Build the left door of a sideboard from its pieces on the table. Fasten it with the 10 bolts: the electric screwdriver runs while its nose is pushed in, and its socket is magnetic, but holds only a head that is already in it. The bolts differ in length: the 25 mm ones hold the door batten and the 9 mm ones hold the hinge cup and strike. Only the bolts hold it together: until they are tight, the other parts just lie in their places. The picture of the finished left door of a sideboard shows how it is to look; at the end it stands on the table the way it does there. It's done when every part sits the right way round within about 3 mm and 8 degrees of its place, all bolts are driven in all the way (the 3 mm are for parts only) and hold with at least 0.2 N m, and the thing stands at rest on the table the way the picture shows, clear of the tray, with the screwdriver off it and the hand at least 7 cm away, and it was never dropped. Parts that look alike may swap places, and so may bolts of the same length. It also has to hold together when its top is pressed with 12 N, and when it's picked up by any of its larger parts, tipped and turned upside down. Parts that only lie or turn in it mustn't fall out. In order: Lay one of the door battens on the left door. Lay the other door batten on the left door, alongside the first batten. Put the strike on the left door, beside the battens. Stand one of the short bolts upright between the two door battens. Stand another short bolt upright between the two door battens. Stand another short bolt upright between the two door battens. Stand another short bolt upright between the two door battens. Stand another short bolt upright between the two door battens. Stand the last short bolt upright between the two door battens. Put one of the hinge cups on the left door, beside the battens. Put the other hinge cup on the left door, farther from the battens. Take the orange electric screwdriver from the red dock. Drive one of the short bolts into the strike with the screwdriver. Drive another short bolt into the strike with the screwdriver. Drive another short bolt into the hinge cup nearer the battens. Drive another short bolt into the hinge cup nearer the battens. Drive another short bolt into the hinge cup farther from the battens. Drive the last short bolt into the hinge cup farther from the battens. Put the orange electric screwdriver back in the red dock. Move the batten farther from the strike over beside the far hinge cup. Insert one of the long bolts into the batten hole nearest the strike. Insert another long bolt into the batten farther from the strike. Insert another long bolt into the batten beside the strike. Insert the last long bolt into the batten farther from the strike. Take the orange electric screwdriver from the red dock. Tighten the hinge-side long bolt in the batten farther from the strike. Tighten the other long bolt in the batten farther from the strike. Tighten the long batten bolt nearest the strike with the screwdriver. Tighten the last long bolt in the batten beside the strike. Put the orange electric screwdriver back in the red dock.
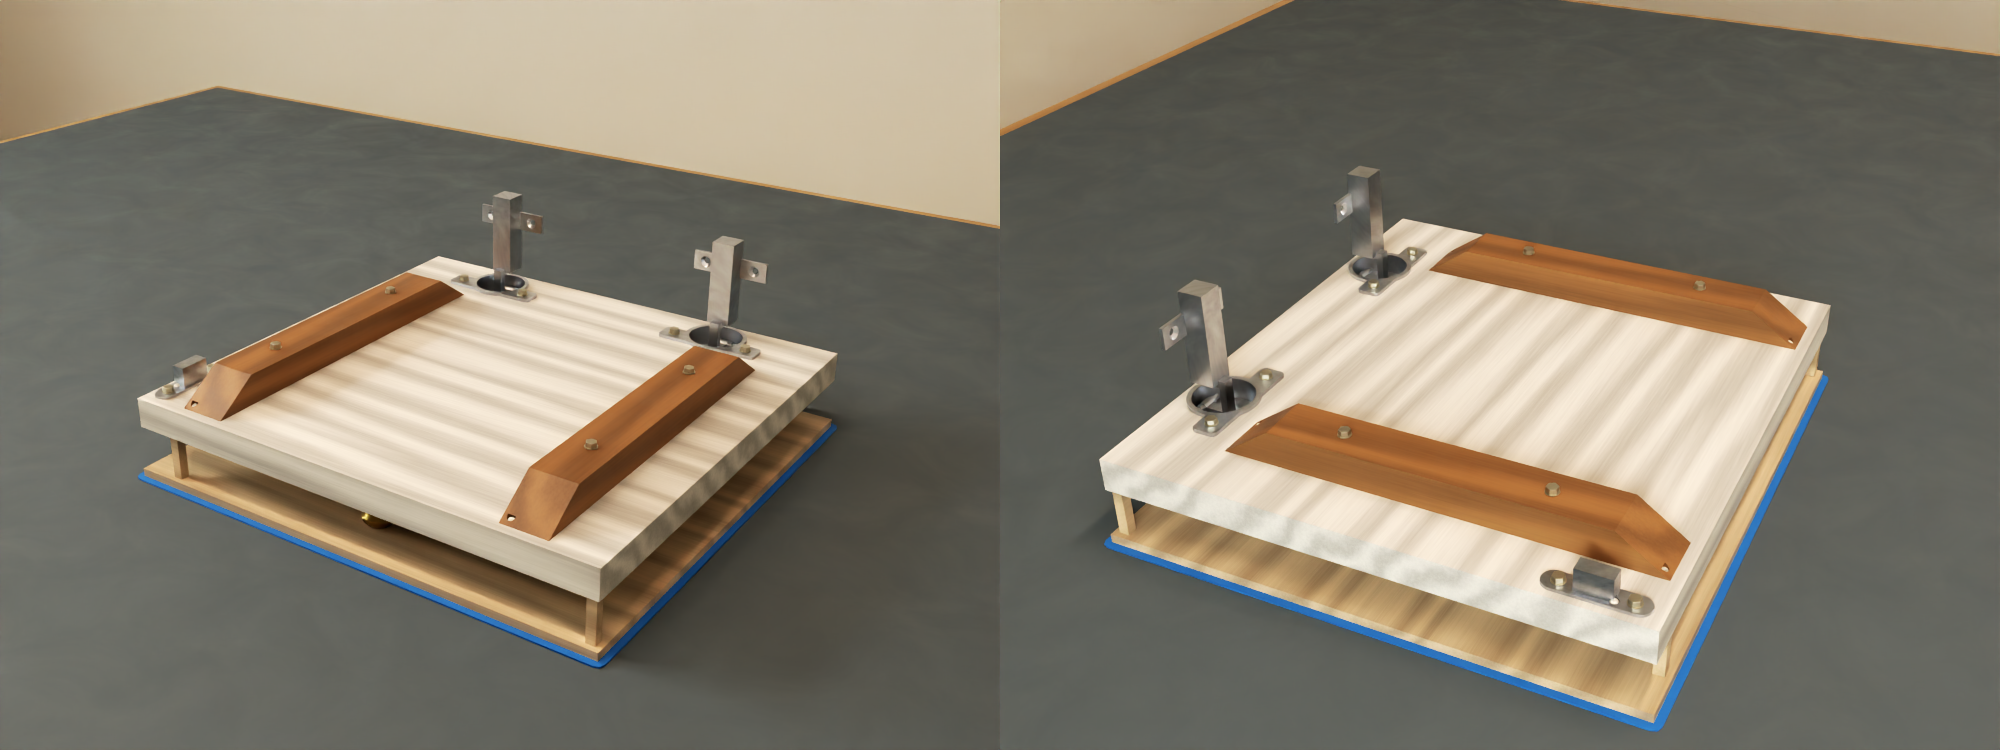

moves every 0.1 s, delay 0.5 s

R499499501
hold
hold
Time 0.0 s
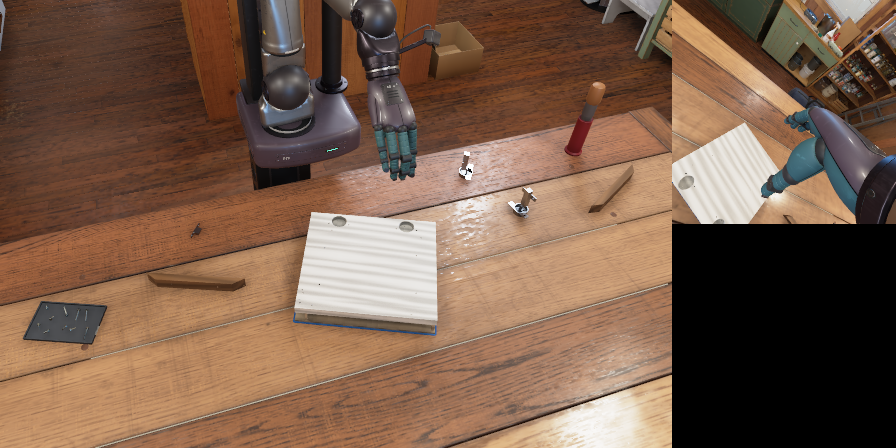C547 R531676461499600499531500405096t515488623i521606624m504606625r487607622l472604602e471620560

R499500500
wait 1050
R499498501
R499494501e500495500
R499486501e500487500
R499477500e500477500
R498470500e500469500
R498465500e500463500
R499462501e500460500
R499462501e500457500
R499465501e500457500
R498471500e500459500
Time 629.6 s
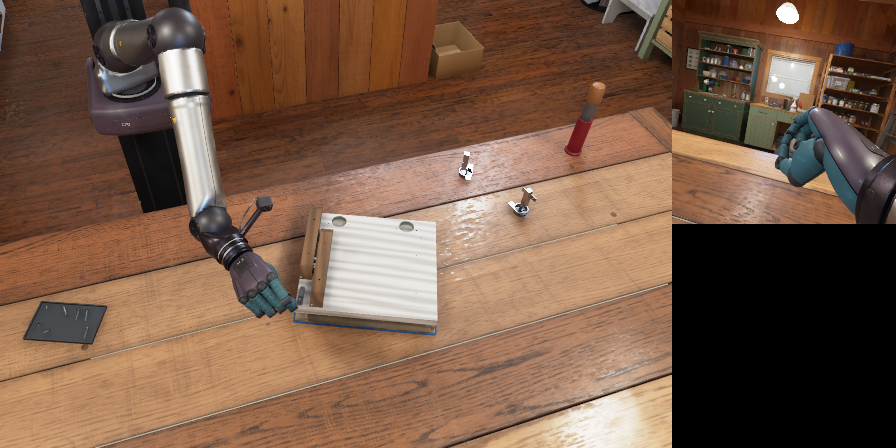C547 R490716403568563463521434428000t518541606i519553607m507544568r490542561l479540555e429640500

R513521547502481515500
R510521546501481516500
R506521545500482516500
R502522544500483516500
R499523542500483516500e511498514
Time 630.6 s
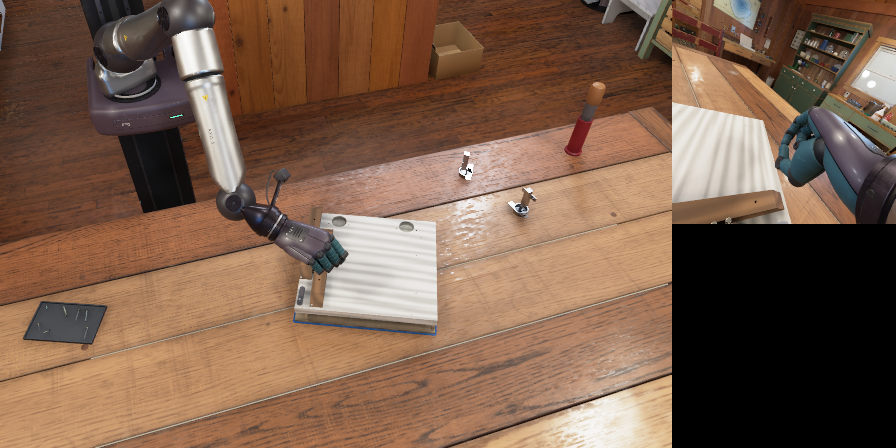C547 R503736444544590500580460455000t518541606i519553607m507544568r490542561l479540555e434636508

R485516525495487516500
R487516520496489513500t499501499
R490514514497492509500
R494514509
R496514504
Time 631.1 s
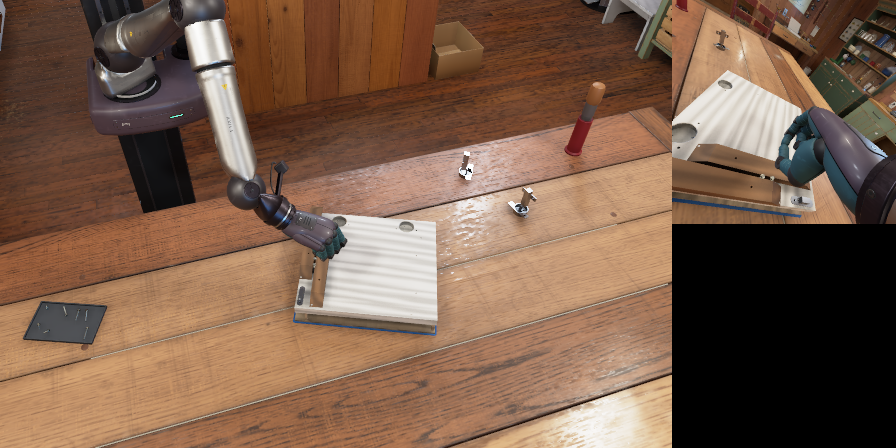C547 R498747461517598503597484480000t518541606i519553607m507544568r490542561l479540555e439635515

R498512502500500501500
hold
hold
hold
hold
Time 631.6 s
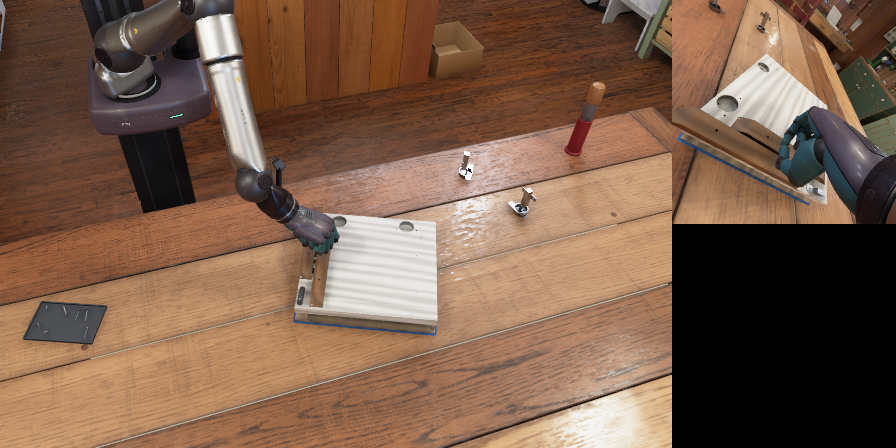C547 R494753467505600500600495491000t518541606i519553607m507544568r490542561l479540555e442636518

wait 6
Rt501502500
hold
hold
hold
Rt500501499
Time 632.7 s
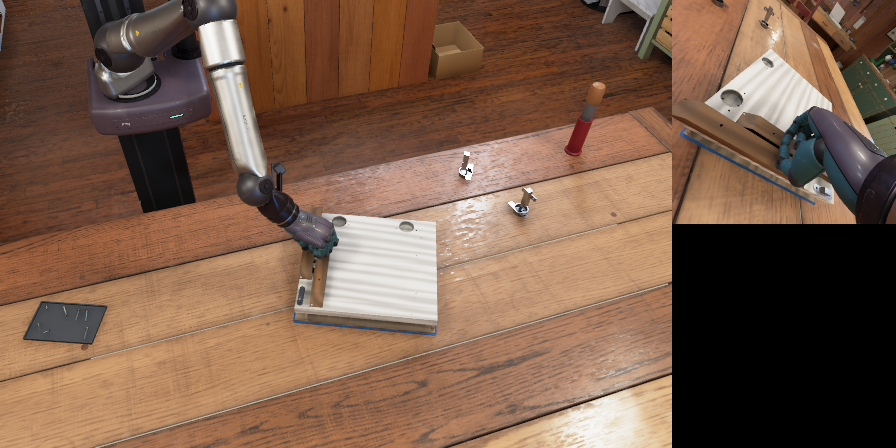C547 R494756467504600500600496491000t518541606i519553607m507544568r490542561l479540555e442637518

hold
hold
hold
hold
hold
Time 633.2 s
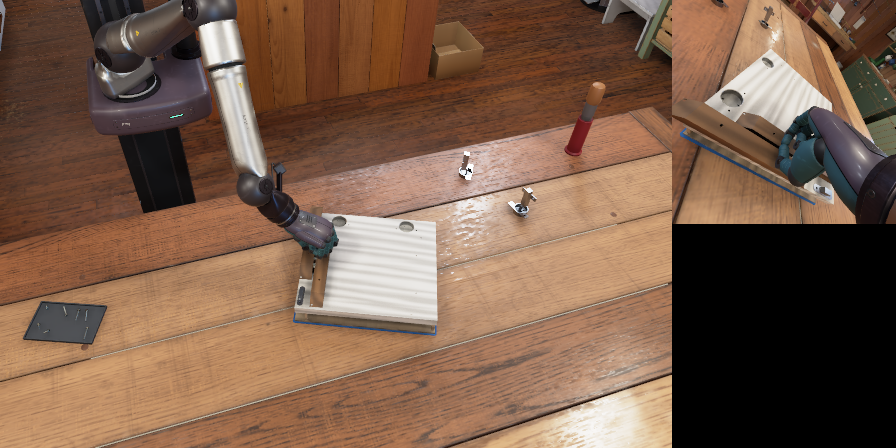C547 R494756467504600500600496491000t518541606i519553608m507544568r490542561l479540555e442637518

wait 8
R497499500
R496498500
R496498500
hold
R498500501
R498501501
hold
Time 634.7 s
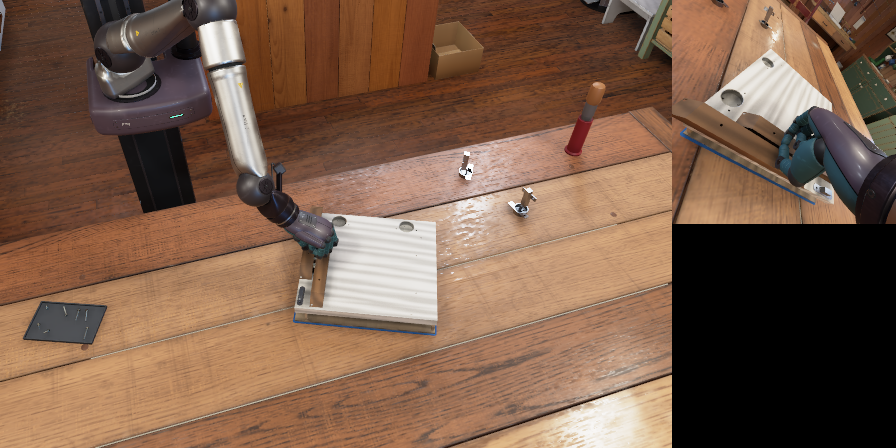C547 R493755467504600500600496491000t518541606i519553607m507544568r490542561l479540555e442637518

hold
hold
hold
Ri500499500
Rt500499500i500501500
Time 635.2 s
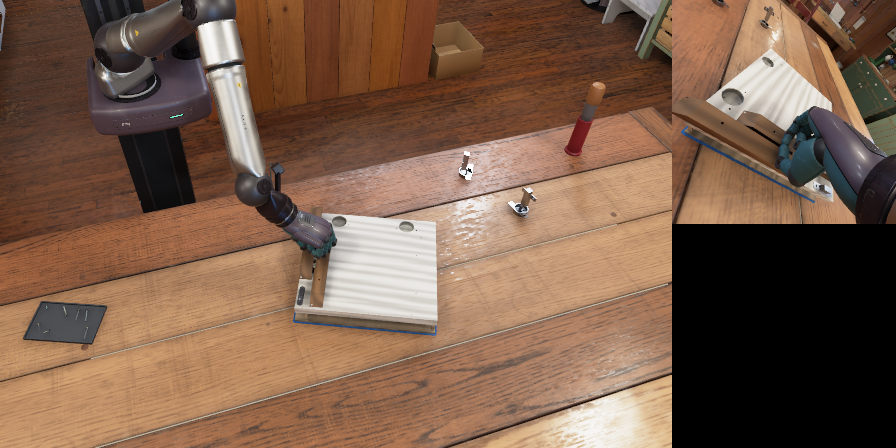C547 R493756467504600500600496491000t518541606i519553607m507544568r490542561l479540555e442637517

Rt500498500i500502500
hold
Ri500502500m500500502r500500502l500500501
Rt500499500r500499503l500499502
Rm499501503r500498503l500498503
Rt499497500i499502500m499500504r500499503
Rm500500502l500500502
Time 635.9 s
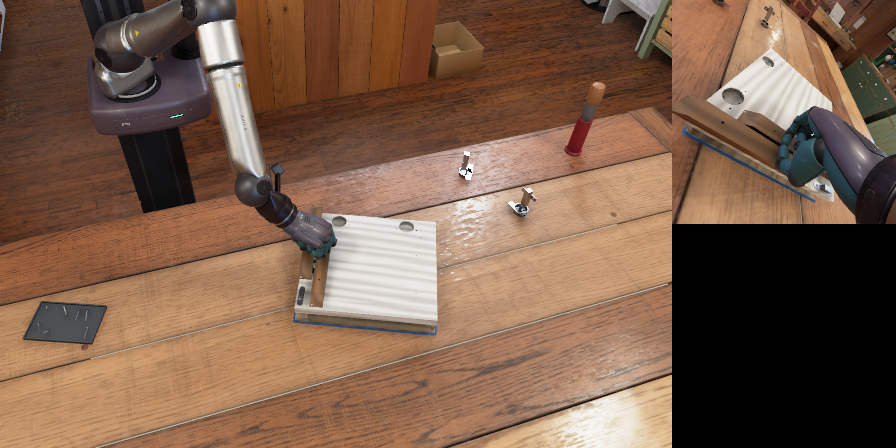C547 R493756467504600500600496491000t518540606i519554607m507544568r490542561l479540555e442637517

Rt499496500i499504500m500500502r500500502
R498499500t500497500m500500502l500500501
Rl500500501
hold
R499498500
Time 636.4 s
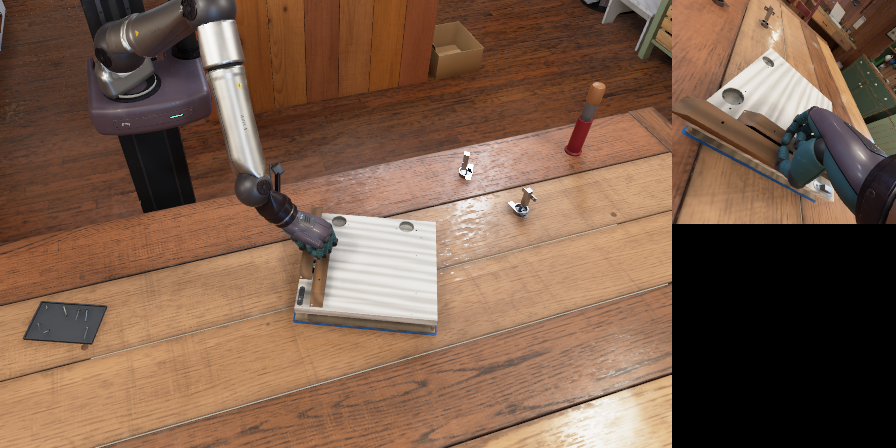C547 R493756467504600500600496491000t518537606i519557608m506544572r490540564l479539558e442637517

R499497501
R500495501
R499493501
R499491500
R499488499
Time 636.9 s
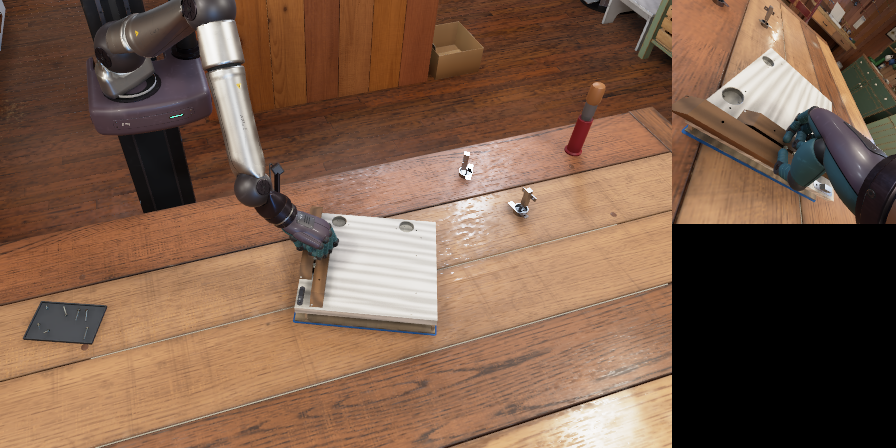C547 R492756466504600500600496491003t517534606i518560608m506544574r490540566l479539560e442637517

R499487497
R499487497
R499489498
R499492499
hold
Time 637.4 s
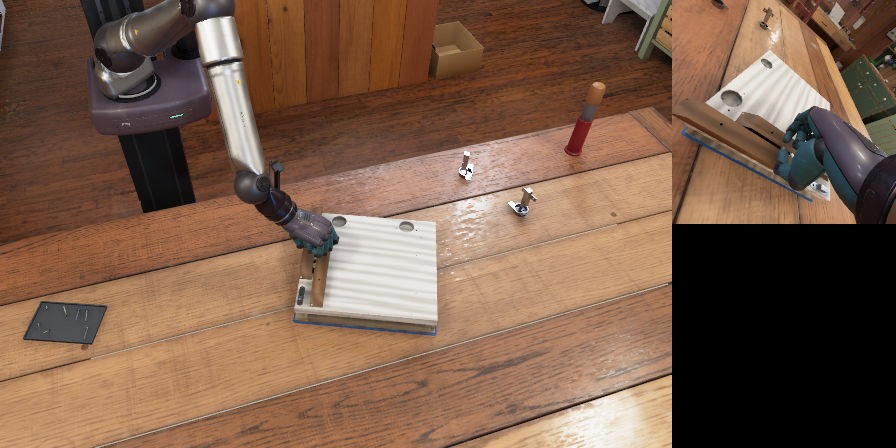C547 R493752466504600500600496491003t517534606i518560608m506544574r490540566l479539560e441635518

hold
hold
hold
hold
hold
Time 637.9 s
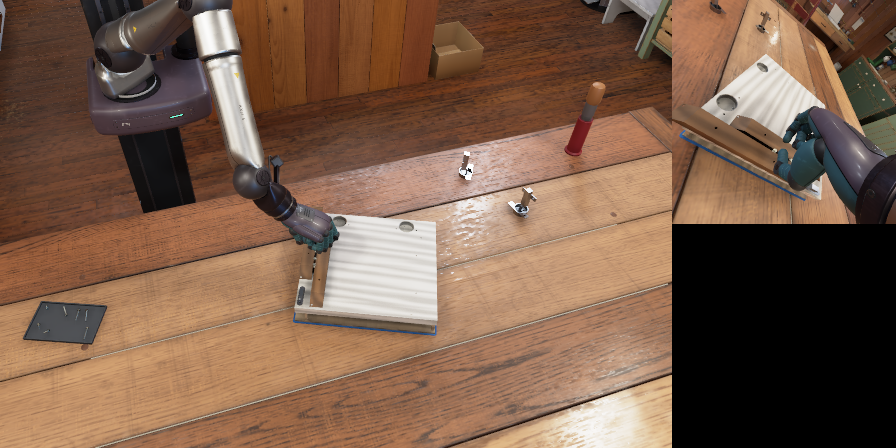C547 R493749465504600500600496491003t517534606i518560608m506544574r490540566l479539560e440633519

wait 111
R497494501
R495485500
R484478498499504498500
R470477495498510496500
R457483492498516495500
R451490490497520495500e481480504
R450496490497522496500
R450499489496523496500
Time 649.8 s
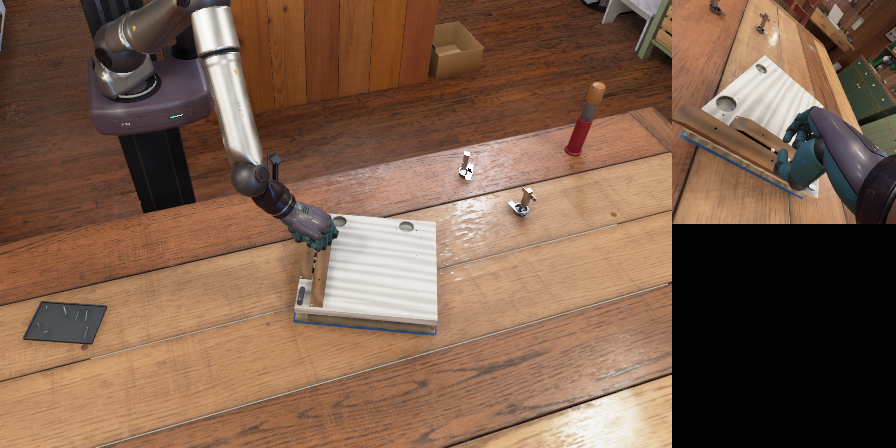C547 R490744465505600499599495489003t517534606i518560608m506544574r490540566l479539560e439630520

R449501489496524497500
R449502489496524497500
R450503490497523498500e504499506
R451502490497523498500
R452502490497523499500
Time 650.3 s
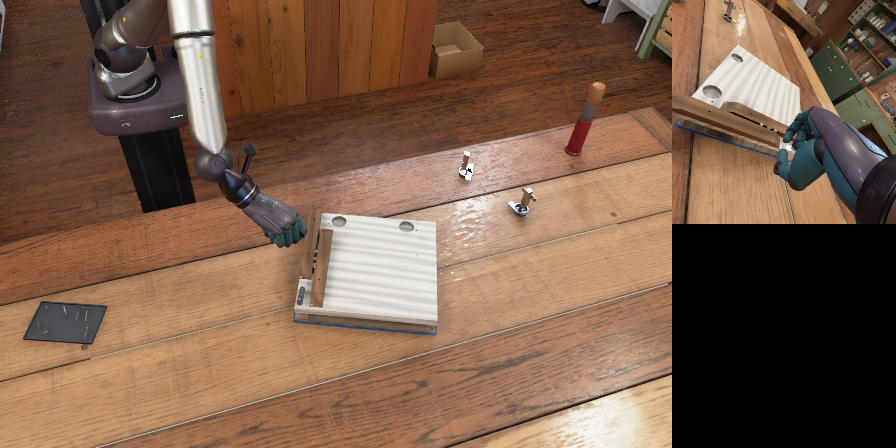C547 R472741460511599493592488463003t517534606i518560608m506544574r490540566l479539560e431622522

R452503489497524499500
R451504489497524500500
R451505489497524500500
R451505489498524500500e512512499
R451505488498524500500
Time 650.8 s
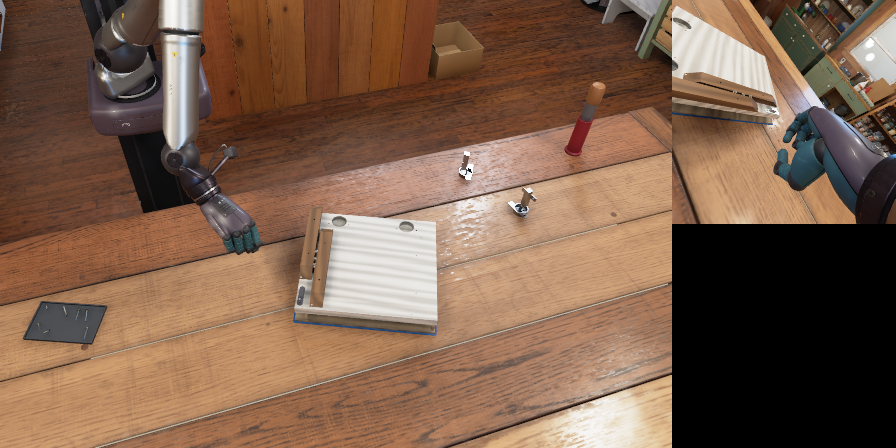C547 R451742455510598485573482434003t517534606i518560608m506544574r490540566l479539560e431621523

R451506489499523500500
R451506489499523500500
R449506489499524501500
R448506489499524501500
R449506489500524501500e506515488
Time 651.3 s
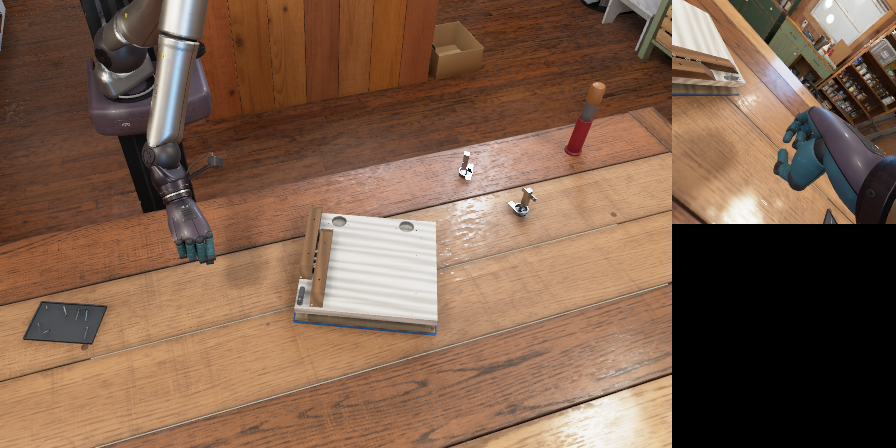C547 R428745449503598478542479412003t517534606i518560608m506544574r490540566l479539560e435625523

R450506488500524500500
R451507487501524500500
R451508487501524500500
R451508488501524499500
R450507489501524499500
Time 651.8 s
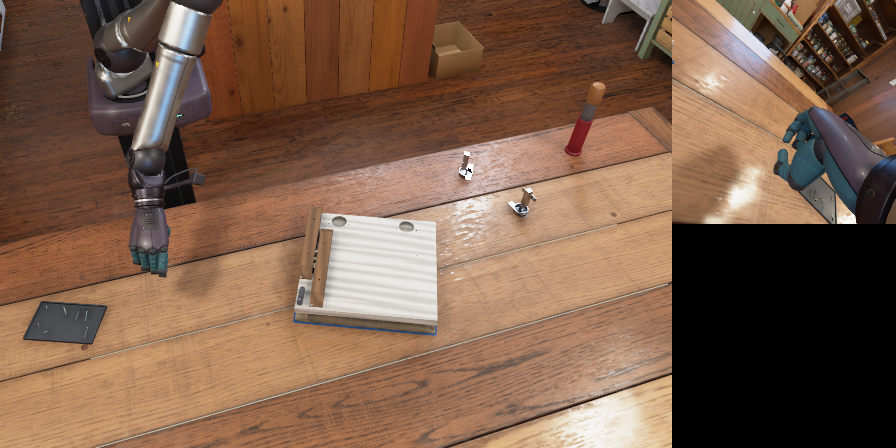C547 R408747444496597478512478403003t517534606i518560608m506544574r490540566l479539560e437630518

R450508489501523499500
R450508488502523499500
R450509488502523498500
R450509487502524497500
R450511487501524497500
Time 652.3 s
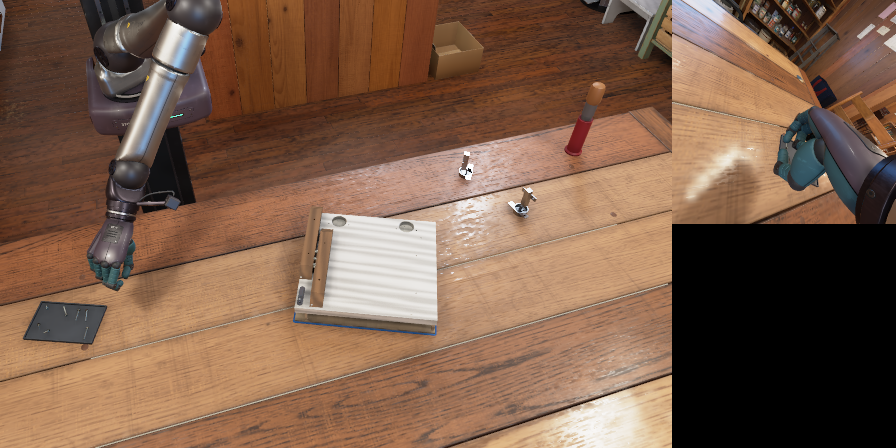C547 R385751437489598483473480406003t517534606i518560608m506544574r490540566l479539560e436636510

R449512487501524496500
R449514487500522496500
R449517488500521496500
R457520490500517497500
R468523494500511498500
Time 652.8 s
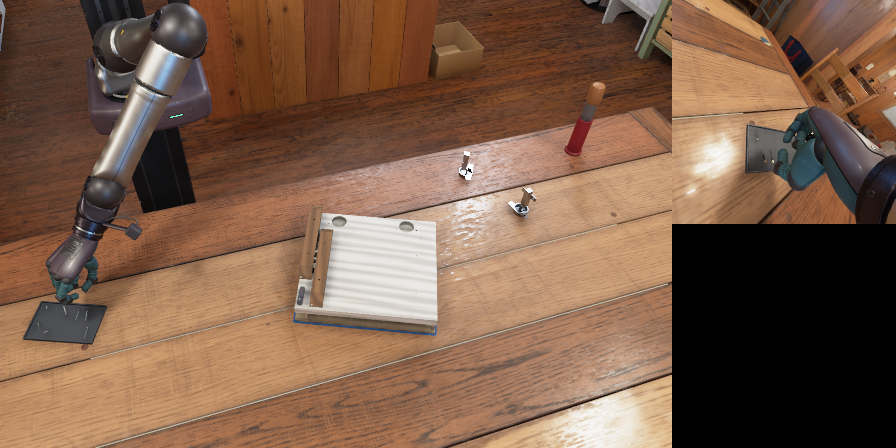C547 R364756432488599490441485420003t517534606i518560608m506544574r490540566l479539560e429641498

R481522496500506499500
R490520499
R496514500
R499508501
hold
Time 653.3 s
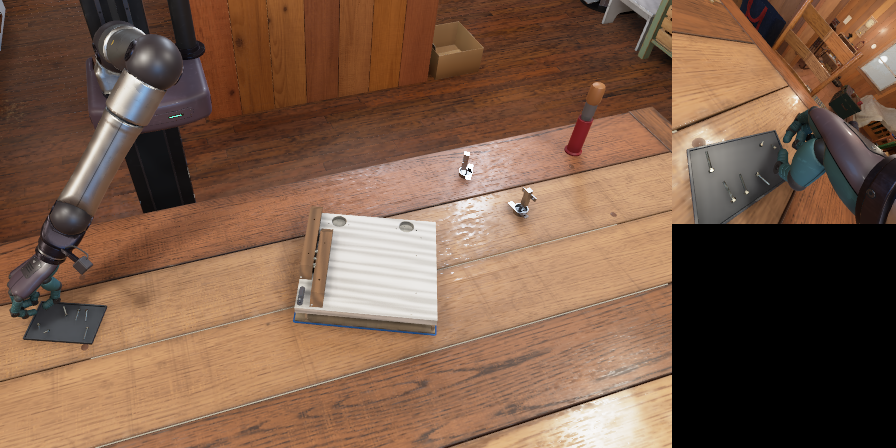C547 R346763427490599493423488438003t517534606i518560608m506544574r490540566l479539560e419650486

hold
hold
hold
hold
hold
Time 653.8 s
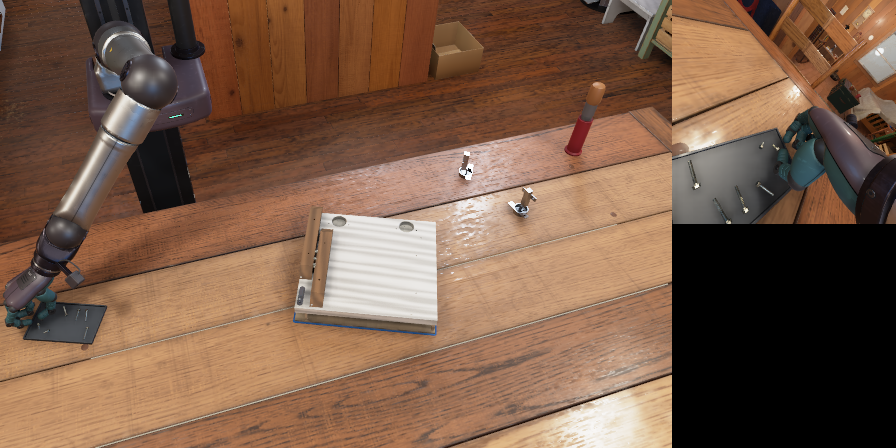C547 R344769427491599493421489439003t517534606i518560608m506544574r490540566l479539560e417656483

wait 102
R500500500
R500503497500498500500
R501506494500497499500
R501508494
R500508495500498500500
R500508498500499500500
R500507500
hold
hold
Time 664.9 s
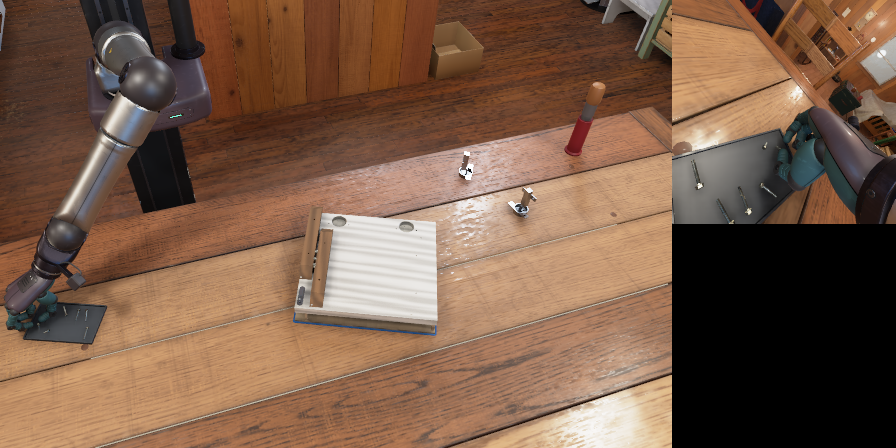C547 R344771425491599493423489437003t517534606i518560608m506544574r490540566l479539560e416656482

Rt501499502
hold
Rt501498503
hold
Ri500500501
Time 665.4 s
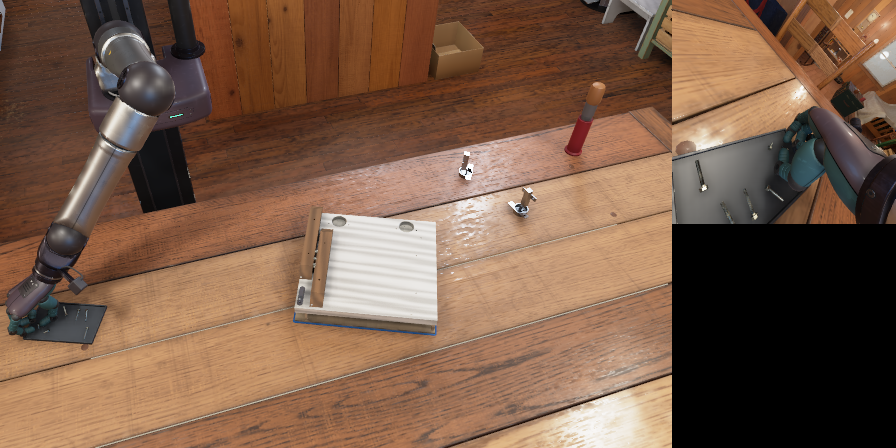C547 R345773424491599493423489437002t517535605i518560607m506544574r490540566l479539560e416658481

Rt501498504
Rt501500503i500497500
Rt500501501i500498499
R499504500t501503499i501496498m500500497r500500498l500500498
Rt501505498i501495497r500500497l501500497
R499499501m500500497
Ri500497499m500500497r500500497l501501497
Rm500500497r500500497
Rt500501500i500498500m500500497l500500498
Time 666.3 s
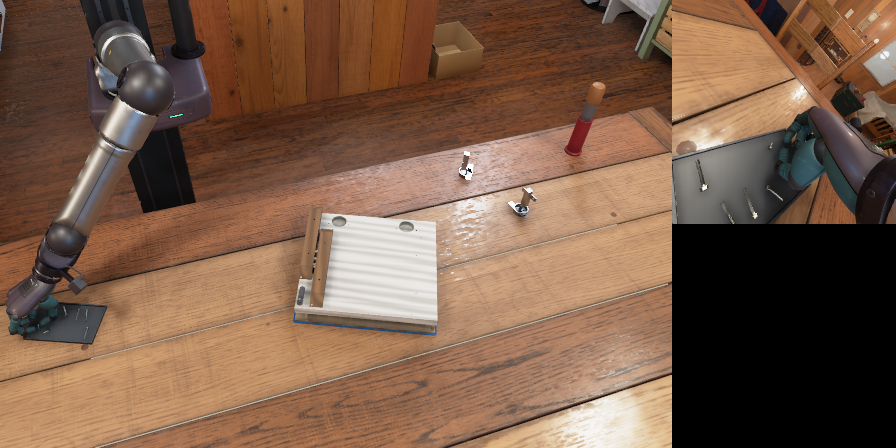C547 R345773424491599493423489437000t517536605i518558607m506544574r490540566l479539559e416658481

Rt500502500m500500497r500500497l500500498
Rt499496503i499504503m500500506r500500504l500499504
Ri499504502
hold
R500501501i500501500r500500502
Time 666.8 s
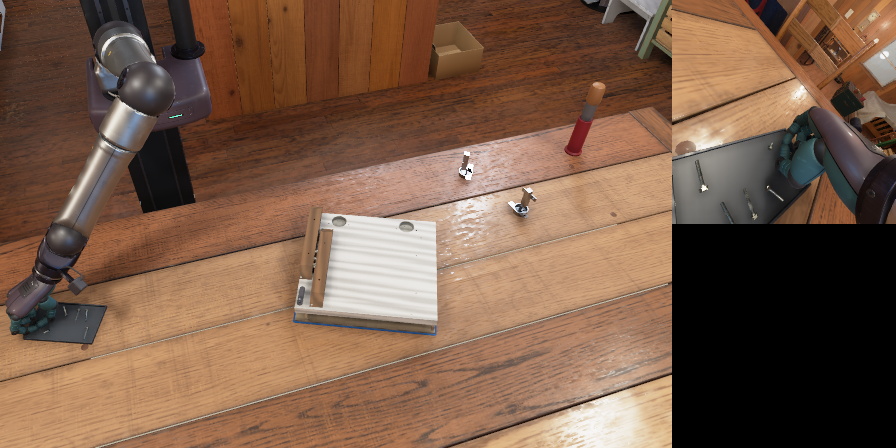C547 R345773424491599493423489437000t518540604i519553606m506544568r490540561l479540555e416658482

R500503501t500498501l500500501
R500504501t500504501i500495500
hold
Rt500503501
Rt500502501i500496500
Rt501500500i500498500
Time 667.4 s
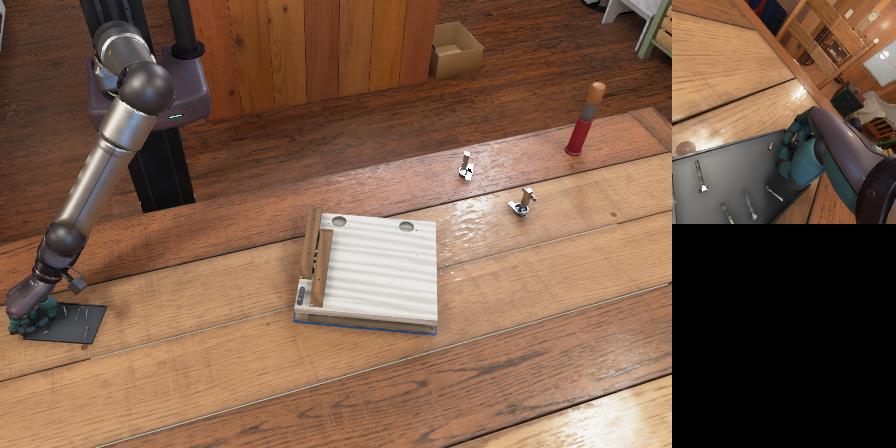C547 R345772424491599493423489437000t517538606i518558608m506544574r491540565l479539559e416658482

Rt501502498i501496498m500500497r499501498l500501498
Rt501504497i501495497r500500497l500500497
Rt501504498m500500497
R500502501m500500497r500500497l501500497
R500501501m500500497r500500497
R500498501m500500497l501501498
R500496501m500500497r500500497l500500498
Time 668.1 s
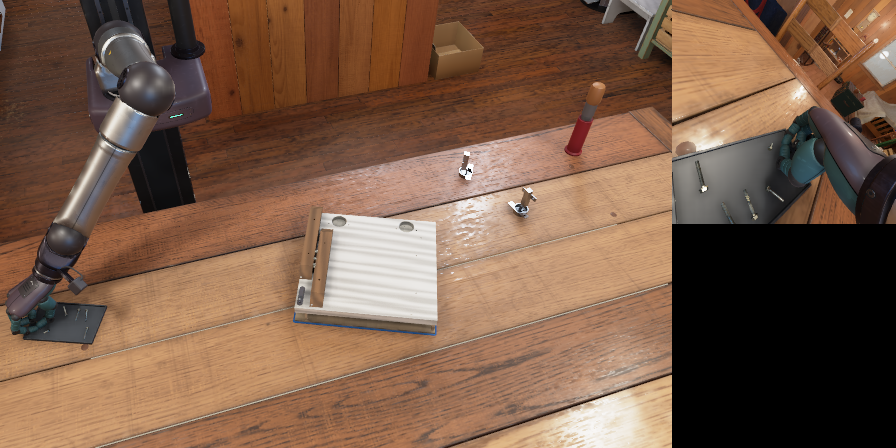C547 R345773424491599493423489437000t517541605i519553607m506544572r490540563l479539557e416658482

R500493501m500500497l500500498
R499490501m500500497r500501497l500500498
R499491501m500500497l500501498
R499494501
Rm500501498r499501499l500501499
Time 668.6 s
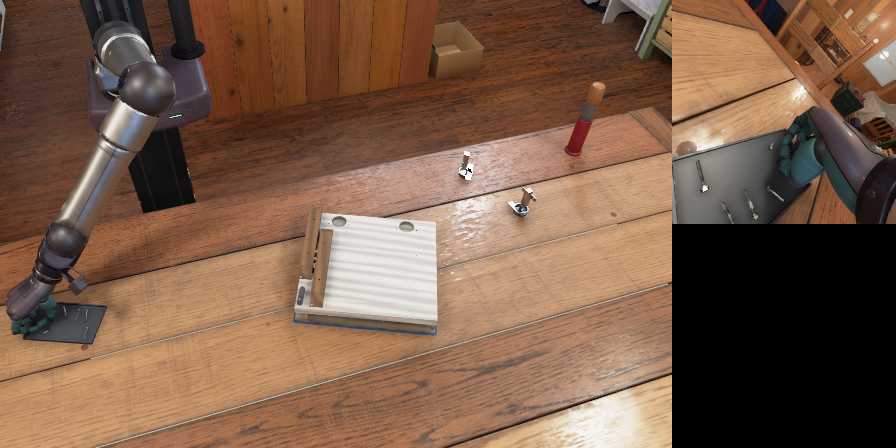C547 R345772424491599493423489437000t517541605i519553607m507544567r490540559l479540554e416658482

R500499500l500501499
Rr499501499
Rr500502499
Rl500501500
hold
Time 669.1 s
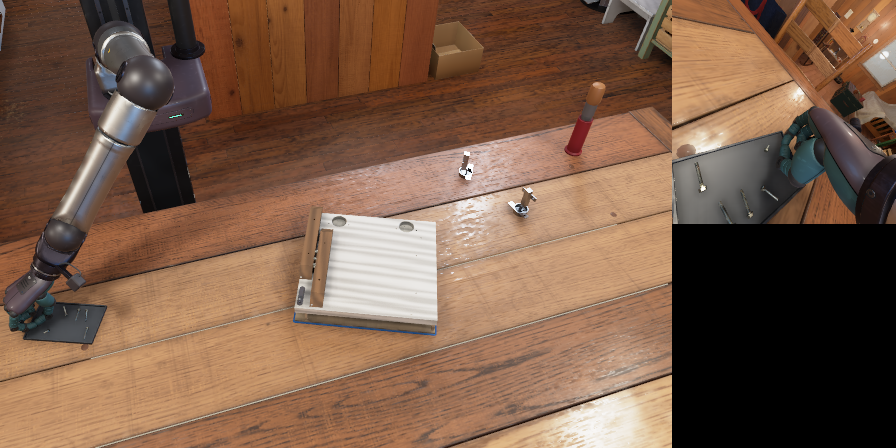C547 R345770424491599493423489437000t517541605i519553607m507545563r490541557l479541551e416655482

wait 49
R499499501
R498495502t501502499i501497499m500500501r500499501l501499501
R497490503500501500500t500499500i500501500m500500504r500500504l501497503
R496490505500502500500t500493501i499507500m500499510r500499506l501498507
R495495507500503500500t500493501i499508500r500498508l500499504
R495502507500503500500m500498505l500499503
R497507505m499500502l500500502
R499507502m499500502r500500502
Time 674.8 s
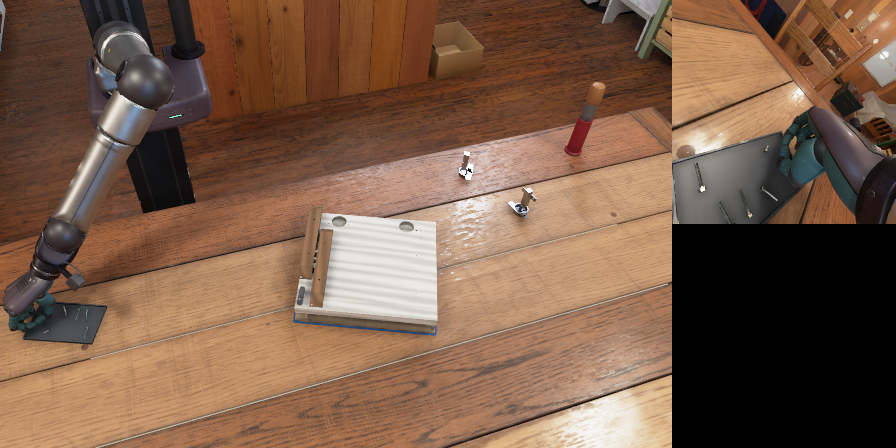C547 R344768425491599493423489437000t518540605i519553607m507545565r490542558l479540553e416654483

R500505501l500500502
Rm500500501
hold
hold
hold
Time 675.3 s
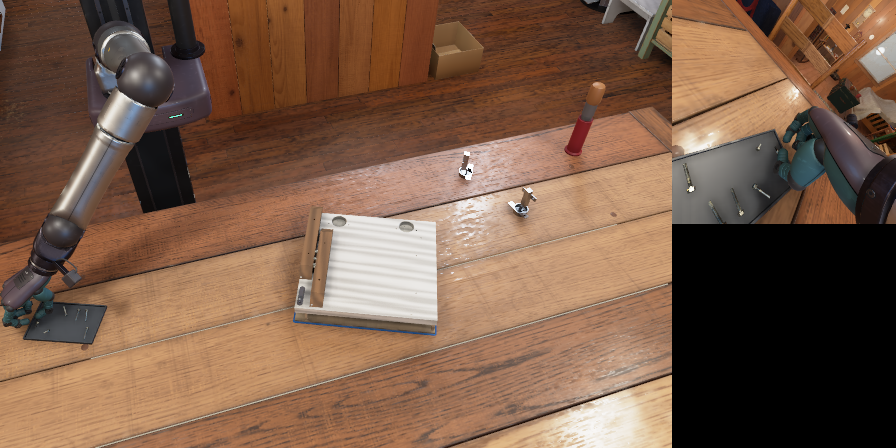C547 R343769426491599494421489440003t518534606i519561607m506543574r490540566l479540558e416655483

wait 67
R499499501
R500494502
R500488503t500498500i499502500
R502486510500496500500
R505489519501491499500t500496500i499503500
R506493522502486499500t500496500i500503500
R507495520503481499500t500496500i500503500
R506496516504479499500t500496500i500504500
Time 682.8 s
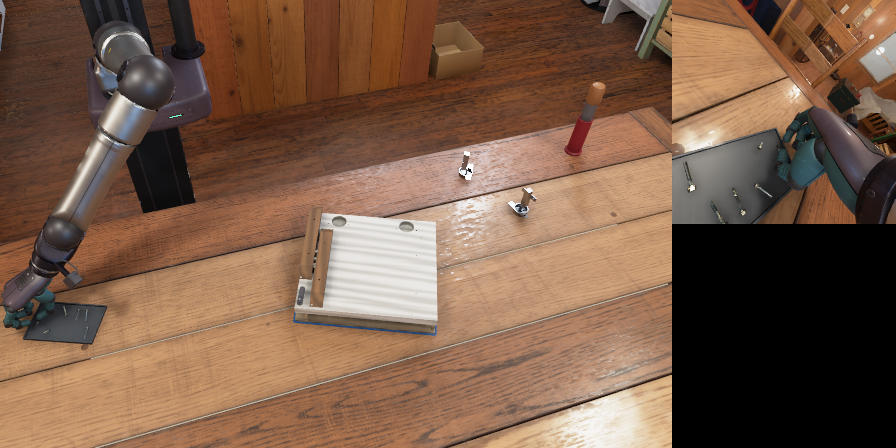C547 R343768427491599494421489440003t518534606i518561607m506543574r490540566l478539559e416654483

R505497512504478499500t499496500i499504500
R504497509504477499500t499496500i499504500
R504497507504477499500t499496500i499503500
R503497506504477499500t500496500i500504500
R503497505503477498500t500496500
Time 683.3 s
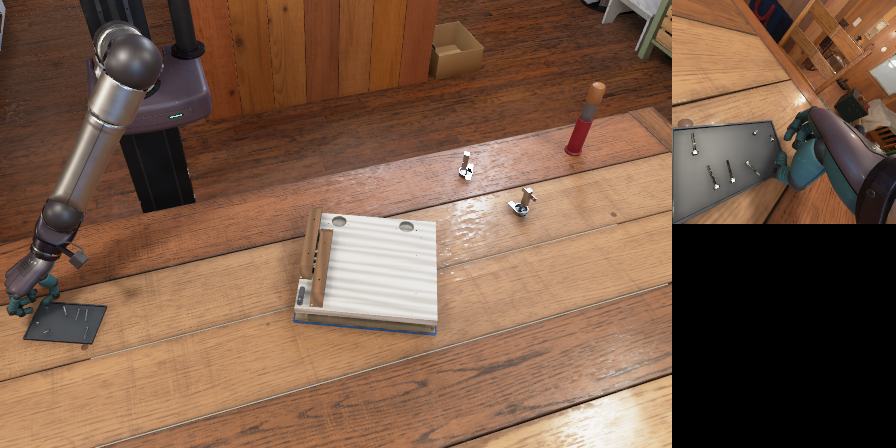C547 R346765434493600495433491426011t518529606i518565608m506543574r490540566l478539559e408642485

R502497504503478498500t500496500i500504500
R502498503504478498500i499503500e461488505
R502498502504478499500t499496501i499504500
R502498501504477499500t499496501i499504500
R502497499504477499500t499496502i499504501
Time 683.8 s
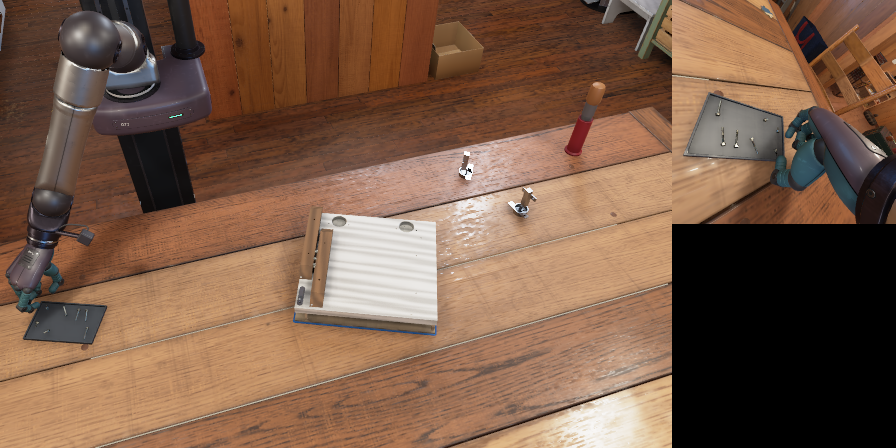C547 R348763437495600499465497406021t517522606i517572608m506543574r490540566l478539559e391634485

R502497498504477499500
R501498498504478499500t499496503i499503503
R501498496503478499500t499497503i499504505
R500498494503477498500t499496504i499503505
R500498492504477499500t500497504i500503505
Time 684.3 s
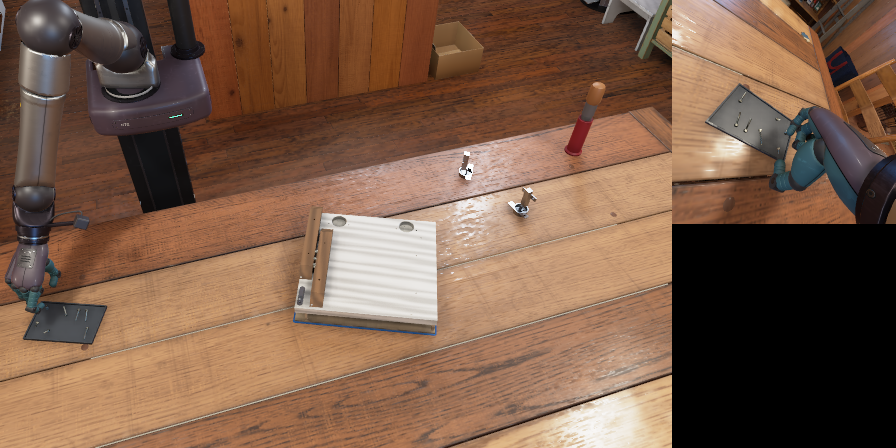C547 R349763438496600503499503400029t516516607i516578608m506543574r490540566l478539559e374629487

R499499490504478499500t500497504
R499499488504479499500
R497501486503483499500
R496502483503487500500
R497506486502492500500
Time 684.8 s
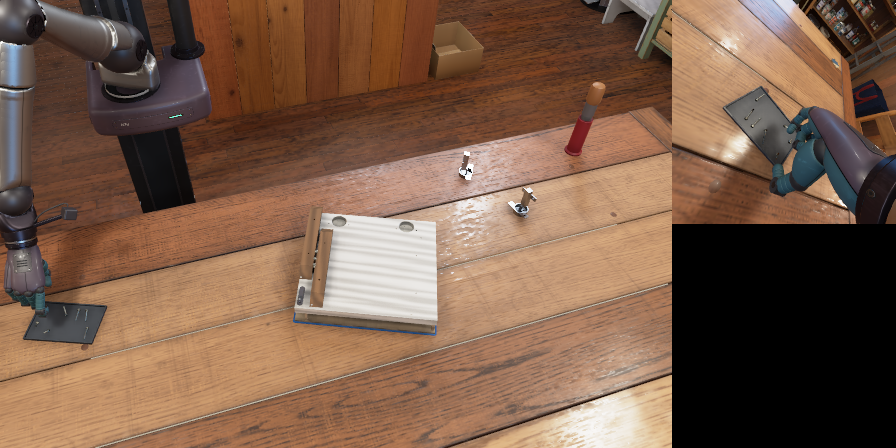C547 R349762435495600507532508406037t515511612i515583614m506543574r490540566l478539559e360629490

R499509491
R500509496
hold
R500501500499500500500
hold
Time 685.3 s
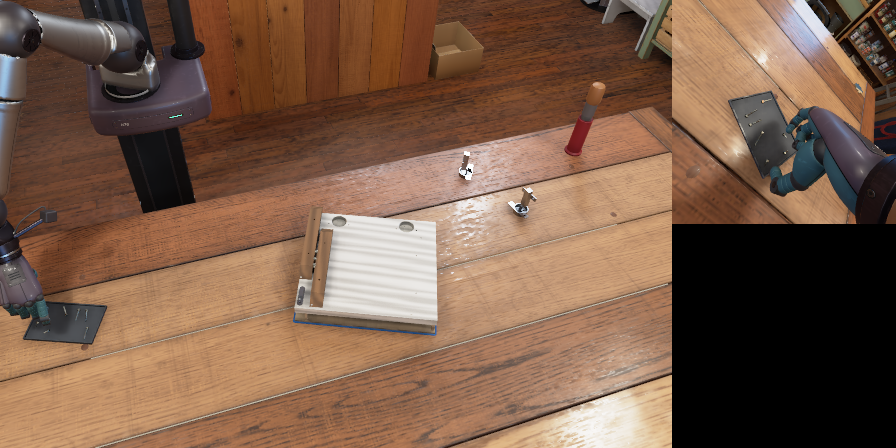C547 R348763429493599511554513417039t515509615i515584616m506543574r490540566l478539559e362635485

hold
hold
hold
hold
hold
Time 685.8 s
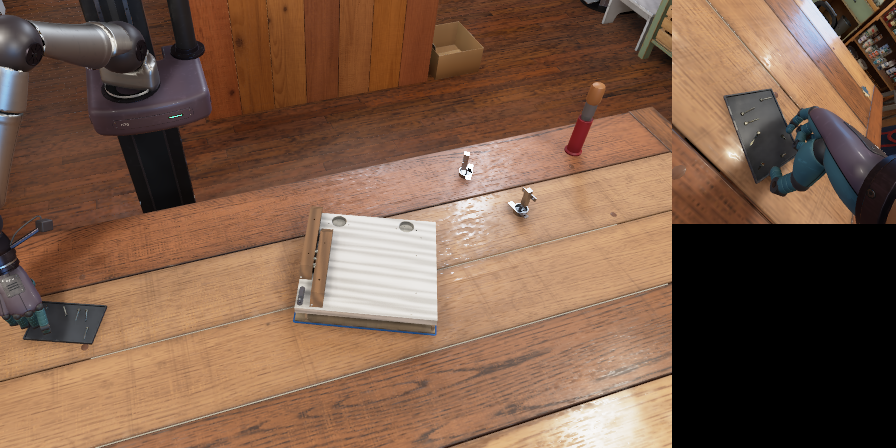C547 R348765428493599511555513417039t515509615i515584616m506543574r490540566l478539559e361637484

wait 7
R500500501
R500505501
R500509500
R500509500
R499507501
R498503504
R496501505
R495500505
